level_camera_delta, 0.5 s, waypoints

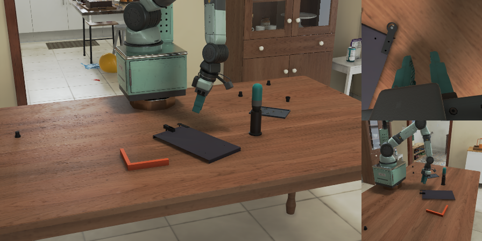R 58 616 1780, -29 96 7, 25 0 97, 25. Camera 685, 0 35 94, 100 1 0

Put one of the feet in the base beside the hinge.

R609491581500441516507
